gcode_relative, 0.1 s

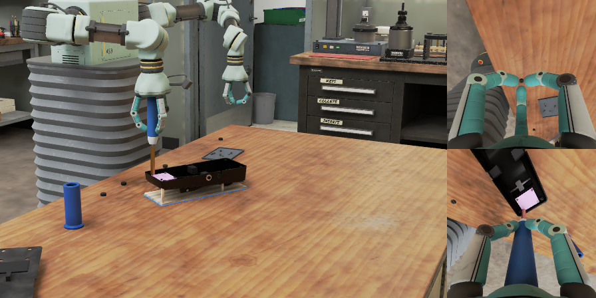R 505 -382 194, 1 4 -100, -4 -100 -4, 21, tips 0 -13 145, 15 7 146, -23 12 145. L 379 345 120, 0 0 -100, 94 34 0, 12, tips 0 14 133, 12 -7 133, -12 -7 133. Base. Camera 1430 -1774 576, -44 86 -26, 89 46 0

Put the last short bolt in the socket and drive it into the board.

T1 G91 G1 X-0.2 Y-0.2 Z2.9 A0.0 B0.0 C0.0 S6.1
